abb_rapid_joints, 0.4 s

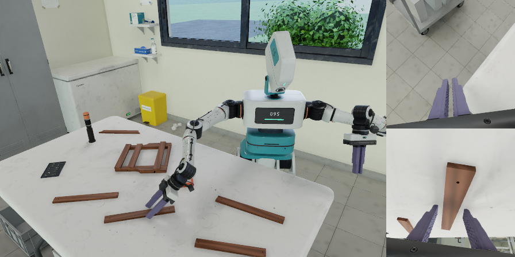R joints 88 38 -100 45 52 -75 88, 658 -581 21, 22 -67 -71, 95 31 0, 58. L joints 73 65 -44 117 81 -106 -116, 458 329 144, 34 -1 -94, 32 -94 12, 9. Torso joints 200. Base. Camera 1559 -218 875, -89 -14 -44, -14 99 -4
T_ROB_R: MoveAbsJ [87.7,38.5,-99.9,44.9,51.5,-74.8,87.8], vmax, fine, tool0;
T_ROB_R: g_MoveTo 58.1;
T_ROB_L: MoveAbsJ [72.8,65.2,-44.5,116.8,81.5,-106.1,-115.6], vmax, fine, tool0;
T_ROB_L: g_MoveTo 8.8;
Set_torso [199.7];
Set_base [0.0,0.0,0.0];

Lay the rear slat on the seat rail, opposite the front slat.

T_ROB_R: MoveAbsJ [87.6,38.5,-99.8,44.4,51.5,-74.6,87.5], vmax, fine, tool0;
T_ROB_R: g_MoveTo 20.1;
T_ROB_L: g_MoveTo 9.4;
